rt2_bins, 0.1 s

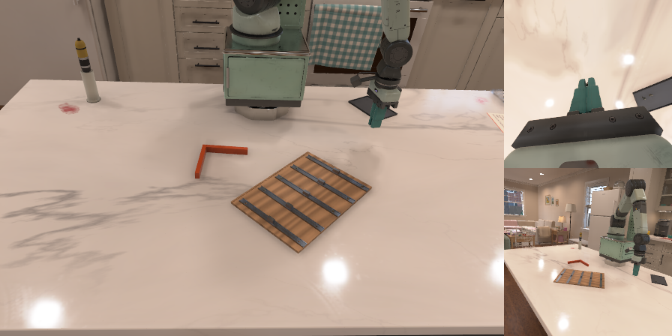R 207 329 71, 0 0 -100, -99 -17 0, 4. Camera 1155 -93 649, -78 5 -62, 3 100 4

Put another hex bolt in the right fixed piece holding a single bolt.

0 143 118 129 128 128 148 255
